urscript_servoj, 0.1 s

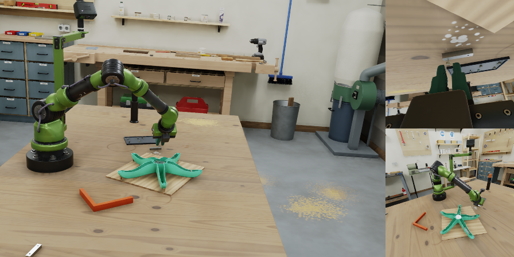R joints 21 54 46 97 -4 52 63, 398 231 41, -21 64 -74, -95 -31 0, 12. Camera 527 -1404 626, 1 95 -30, 100 2 7
servoj([0.3613, 0.9391, 0.7974, 1.6904, -0.0742, 0.9153, 1.1055])
rq_move(222)

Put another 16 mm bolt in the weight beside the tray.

servoj([0.2446, 0.8192, 0.7366, 1.7153, -0.1068, 0.8987, 1.2286])
